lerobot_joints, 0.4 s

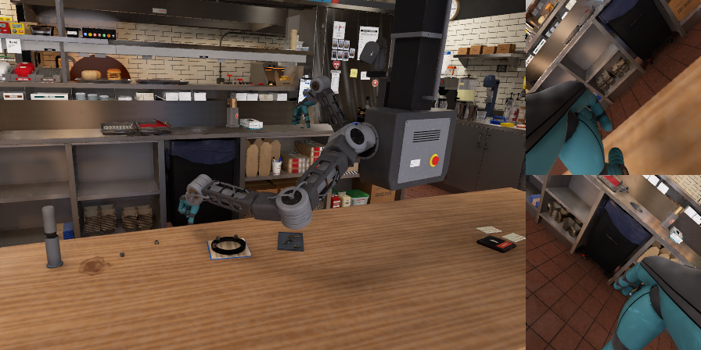R joints 63 -22 -16 84 -13 -115 19, 597 13 373, 0 0 -100, 100 -1 0, 96, tips 15 -12 123, 21 106 124, 4 106 125, -13 107 122. L joints -33 52 42 90 82 -49 -45, 411 680 55, 21 15 -97, -97 18 -18, 14, tips 17 -26 106, 17 -68 108, 6 -44 74, -10 -41 66. Torso joints 281. Base. Camera -889 1178 623, 81 -52 -27, -53 -85 3
{"right_j1.pos": 62.9, "right_j2.pos": -22.3, "right_j3.pos": -16.3, "right_j4.pos": 83.7, "right_j5.pos": -13.0, "right_j6.pos": -114.8, "right_j7.pos": 19.3, "right_grip.pos": 100, "right_thumb_x.pos": 15.0, "right_thumb_y.pos": -12.0, "right_thumb_z.pos": 123.1, "right_index_x.pos": 21.1, "right_index_y.pos": 105.7, "right_index_z.pos": 124.2, "right_middle_x.pos": 4.0, "right_middle_y.pos": 106.2, "right_middle_z.pos": 125.3, "right_ring_x.pos": -12.5, "right_ring_y.pos": 106.7, "right_ring_z.pos": 121.6, "left_j1.pos": -33.0, "left_j2.pos": 52.5, "left_j3.pos": 41.8, "left_j4.pos": 90.2, "left_j5.pos": 82.0, "left_j6.pos": -48.6, "left_j7.pos": -45.3, "left_grip.pos": 15, "left_thumb_x.pos": 17.3, "left_thumb_y.pos": -26.4, "left_thumb_z.pos": 106.2, "left_index_x.pos": 17.3, "left_index_y.pos": -67.8, "left_index_z.pos": 107.5, "left_middle_x.pos": 6.3, "left_middle_y.pos": -43.5, "left_middle_z.pos": 74.2, "left_ring_x.pos": -9.9, "left_ring_y.pos": -40.6, "left_ring_z.pos": 66.1, "t1.pos": 280.7, "forward.pos": 0.0, "left.pos": 0.0, "turn_left.pos": 0.0}

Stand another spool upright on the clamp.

{"right_j1.pos": 62.9, "right_j2.pos": -22.3, "right_j3.pos": -16.3, "right_j4.pos": 83.6, "right_j5.pos": -13.0, "right_j6.pos": -114.8, "right_j7.pos": 19.3, "right_grip.pos": 100, "right_thumb_x.pos": 14.9, "right_thumb_y.pos": -11.9, "right_thumb_z.pos": 123.1, "right_index_x.pos": 21.1, "right_index_y.pos": 105.6, "right_index_z.pos": 124.3, "right_middle_x.pos": 3.9, "right_middle_y.pos": 106.2, "right_middle_z.pos": 125.3, "right_ring_x.pos": -12.6, "right_ring_y.pos": 106.7, "right_ring_z.pos": 121.6, "left_j1.pos": -29.6, "left_j2.pos": 53.6, "left_j3.pos": 41.3, "left_j4.pos": 81.7, "left_j5.pos": 81.2, "left_j6.pos": -48.3, "left_j7.pos": -34.7, "left_grip.pos": 15, "left_thumb_x.pos": 17.2, "left_thumb_y.pos": -26.3, "left_thumb_z.pos": 106.2, "left_index_x.pos": 17.3, "left_index_y.pos": -67.8, "left_index_z.pos": 107.5, "left_middle_x.pos": 6.3, "left_middle_y.pos": -43.5, "left_middle_z.pos": 74.4, "left_ring_x.pos": -9.9, "left_ring_y.pos": -40.7, "left_ring_z.pos": 66.2, "t1.pos": 280.7, "forward.pos": -0.2, "left.pos": 0.0, "turn_left.pos": 0.0}
